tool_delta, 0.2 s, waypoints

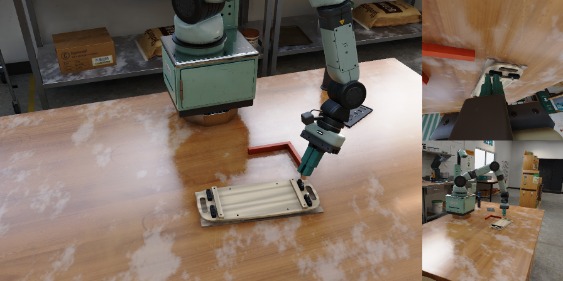R 247 725 857, -40 86 -32, 63 0 -77, 6. Camera 1541, 0 59 81, 100 0 0

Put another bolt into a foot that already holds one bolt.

R502500506500499501498
